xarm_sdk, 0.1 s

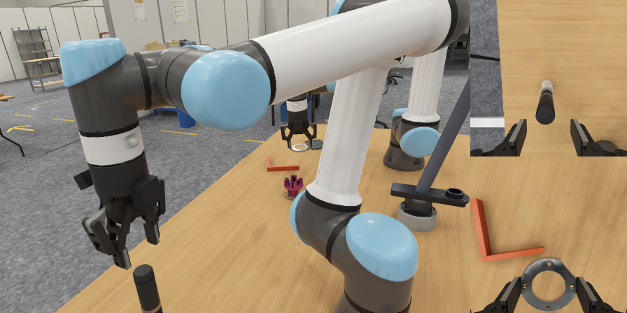R 423 -208 122, -3 -9 -100, -95 -30 6, 68. L 386 667 283, 1 0 -100, 0 -100 0, 56. Camera 34 938 586, 48 -79 -38, -87 -49 -8
right.set_servo_cartesian([422.7, -207.5, 122.3, 176.6, -4.6, -72.4])
right.set_gripper_position(674)
left.set_servo_cartesian([386.1, 667.4, 283.2, 179.9, -0.4, 0.0])
left.set_gripper_position(555)

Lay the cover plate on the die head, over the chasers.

right.set_servo_cartesian([411.7, -155.4, 121.4, 175.9, -4.0, -67.1])
right.set_gripper_position(627)
left.set_servo_cartesian([386.1, 667.5, 283.1, 179.8, -0.5, 0.0])
